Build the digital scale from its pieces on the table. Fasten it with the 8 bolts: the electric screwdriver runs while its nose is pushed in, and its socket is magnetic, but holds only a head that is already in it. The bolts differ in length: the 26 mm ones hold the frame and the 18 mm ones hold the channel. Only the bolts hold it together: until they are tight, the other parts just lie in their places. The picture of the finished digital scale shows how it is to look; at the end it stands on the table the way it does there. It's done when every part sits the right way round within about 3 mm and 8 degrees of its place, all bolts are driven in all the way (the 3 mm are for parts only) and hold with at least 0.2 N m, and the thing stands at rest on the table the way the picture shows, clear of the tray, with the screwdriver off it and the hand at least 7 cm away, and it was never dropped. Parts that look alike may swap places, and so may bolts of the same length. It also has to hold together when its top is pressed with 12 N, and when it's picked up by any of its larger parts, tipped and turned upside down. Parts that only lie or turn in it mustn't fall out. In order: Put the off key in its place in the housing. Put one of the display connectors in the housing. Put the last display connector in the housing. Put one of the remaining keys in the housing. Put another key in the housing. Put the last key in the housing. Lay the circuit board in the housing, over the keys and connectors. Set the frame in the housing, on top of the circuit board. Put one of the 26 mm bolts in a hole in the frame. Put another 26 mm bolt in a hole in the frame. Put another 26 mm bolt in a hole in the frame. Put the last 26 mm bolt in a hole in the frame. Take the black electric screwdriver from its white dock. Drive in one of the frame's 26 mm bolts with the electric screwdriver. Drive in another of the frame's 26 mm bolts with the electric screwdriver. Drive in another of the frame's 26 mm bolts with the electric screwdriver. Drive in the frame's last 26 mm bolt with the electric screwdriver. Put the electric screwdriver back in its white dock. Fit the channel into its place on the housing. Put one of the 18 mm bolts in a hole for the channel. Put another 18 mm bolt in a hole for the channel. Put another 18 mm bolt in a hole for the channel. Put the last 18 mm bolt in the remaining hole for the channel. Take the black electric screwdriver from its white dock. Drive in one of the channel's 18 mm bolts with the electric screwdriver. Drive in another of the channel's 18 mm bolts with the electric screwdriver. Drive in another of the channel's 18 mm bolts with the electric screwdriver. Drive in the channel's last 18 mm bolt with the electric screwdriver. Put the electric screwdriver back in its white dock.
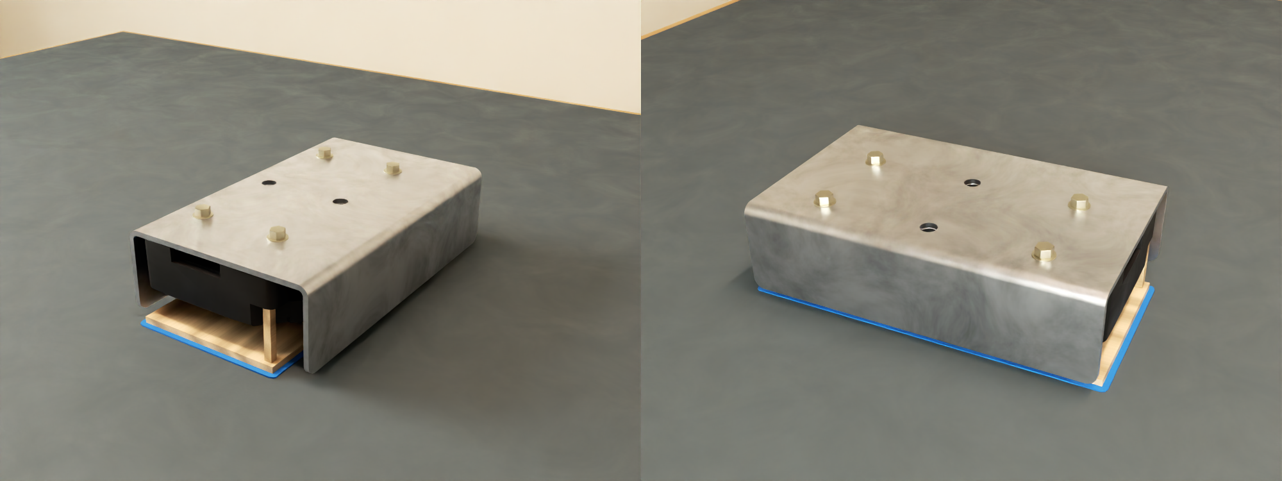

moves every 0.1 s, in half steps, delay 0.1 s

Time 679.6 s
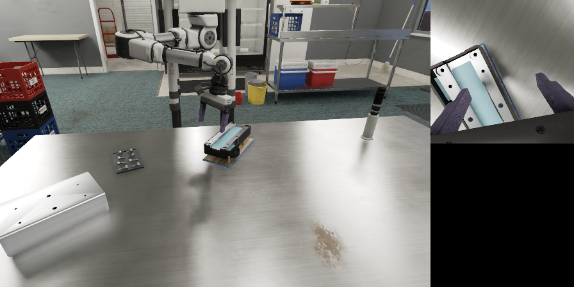C528 R489603473476597496429485569102e418530503

R390492471487534527500
R390498474485532528500e481470524
R391502473483532529500
R393506472481532528500
R394516474479530529500
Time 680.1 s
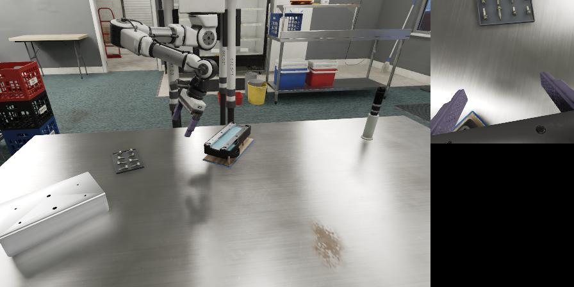C528 R461602466452587495457481589108e413524510

R393522472477528530500
R396534473476528528500e496508505
R403544478475526526500
R419546483478520523500
R440542488482516518500
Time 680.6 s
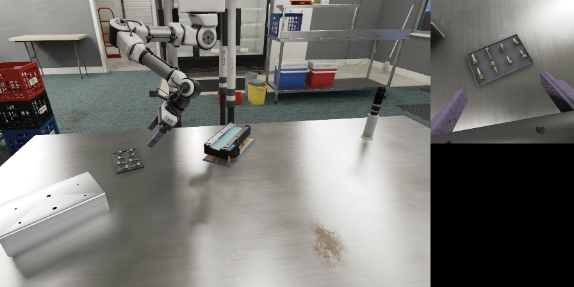C528 R434610460431572494485494599108e411527512

R467524492489508510500
R490510498
hold
hold
hold
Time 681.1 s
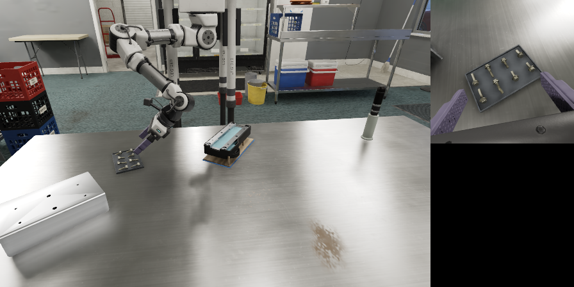C528 R428615459426567493490499599108e411530512

hold
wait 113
R500500500497504499460
R497498499490514489460
R496496497479528477460
R494496497473542469500
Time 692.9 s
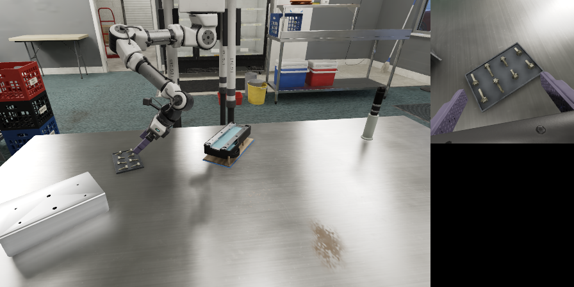C528 R428614458431572495500507600097e409531515

R494498497470550464460e470524551
R493500495472554463460
R494500497474556464460
R494500497478560466460
R493500495482562466460
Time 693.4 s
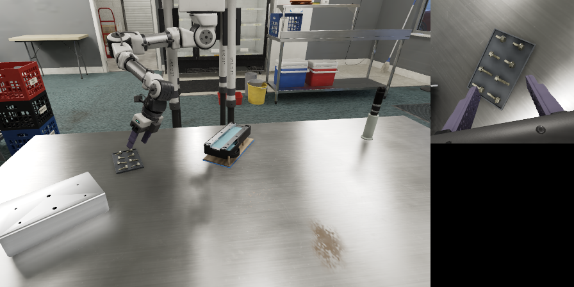C528 R426614457457590504552521583056e403540528

R493502495488562468468e492536529
R491502496491564469500
R494500497494564471500
R494502497499566471500
R493502495504566473500e503528505
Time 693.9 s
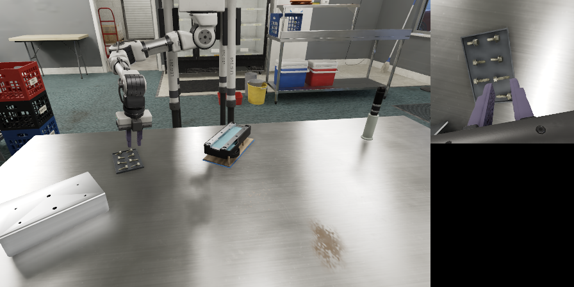C528 R425614456488598513592506538024e402550533

R493502495507566474500
R495500494510566477500
R493500495515566477500
R493502495520564478500e509516486
R491502496525562478500
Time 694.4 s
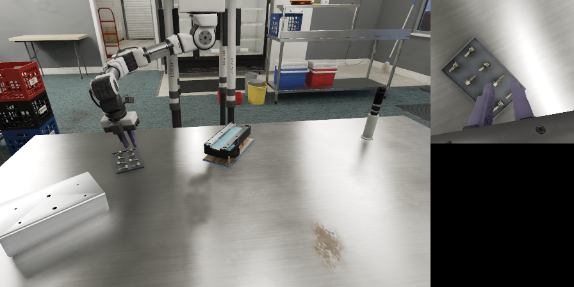C528 R423614454521595522596484479024e404556532

R493502495527562479500
R494504497532562479500e515512477
R494508497535558482500e513492468
R495510496539556484500
R495518496542554485500
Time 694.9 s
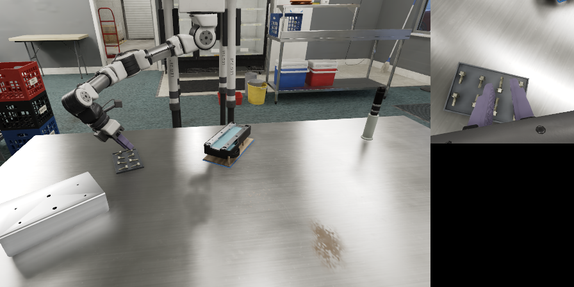C528 R421615453551581529567484428024e407557524

R498528496542548485500
R502534499533534490500
R503534501520518494500
R502524504508508498500
hold
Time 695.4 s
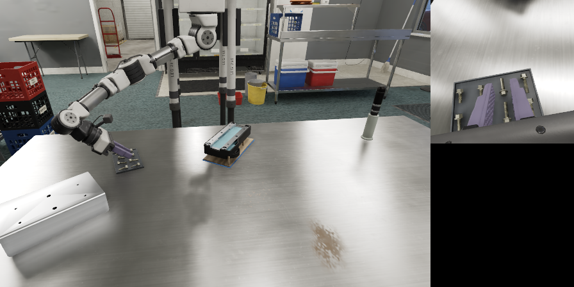C528 R421623453565568532544500410024e414562517

hold
hold
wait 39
R500502500
R503512501
R505520502e497502504
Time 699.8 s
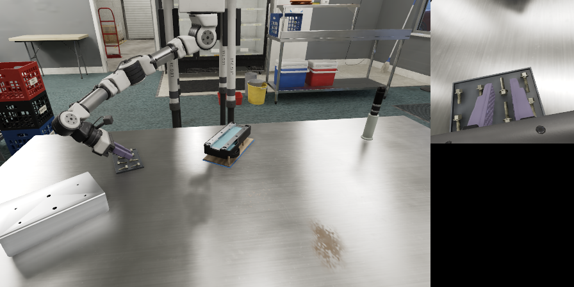C528 R421623453565569532544500410024e414563517

R505522504499502503500
R502516504
R504510503
R503508501500500500485
R501506502
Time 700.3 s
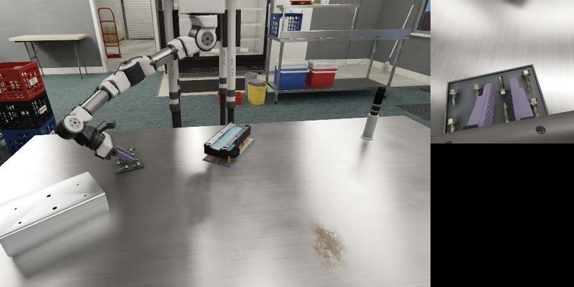C528 R422628454565570531543500410024e413564518

R500502500
hold
hold
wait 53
R500496500
R504476500497498499500
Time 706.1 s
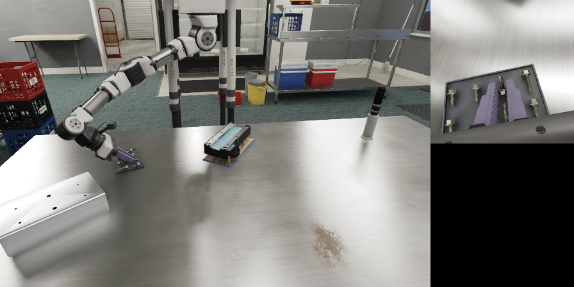C528 R422628454565570531543500410013e413564518

R511452499489492497500
R527430500474482493500
R543420500457470491500
R558418499447460489500
R566422497440454488500e481494546
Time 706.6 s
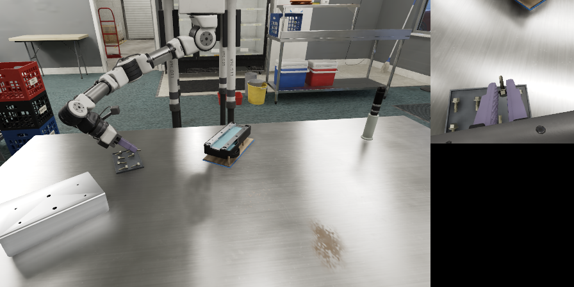C528 R429613454563573525557478420013e406561529

R577436496438450489500
R583450500439450491500
R591468498440450493500
R593478497439448496500e505528518
R597488497439448500500
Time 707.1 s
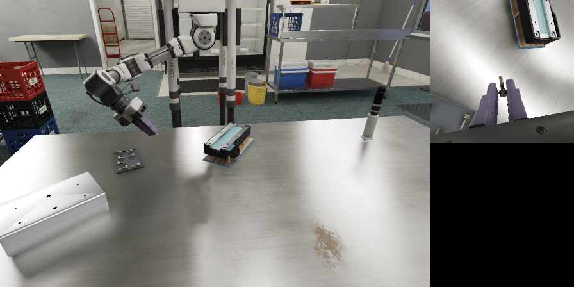C528 R450599453560579510579444475013e405566537

R600492498440448502500
R605494498440448502500e512530498
R607498498442446505500
R607502498443446507500
R605508495444446509500e521524480
